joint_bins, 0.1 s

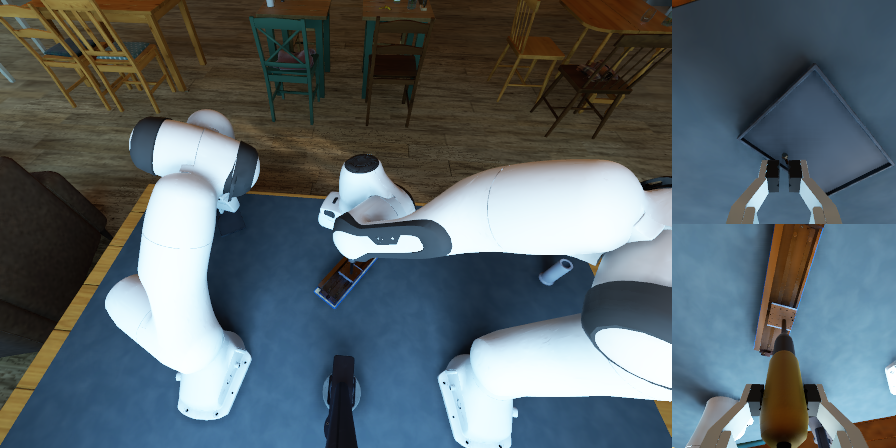R joints 14 -9 37 143 8 45 65, 347 -4 233, 0 0 -100, -33 -94 0, 34. L joints 26 39 -40 125 49 33 116, 565 527 37, -1 -1 -100, -22 -98 1, 8. Camera -87 7 904, 58 5 -81, 9 -100 0

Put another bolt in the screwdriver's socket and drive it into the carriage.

128 128 128 128 128 128 128 0 128 128 128 128 128 128 128 28
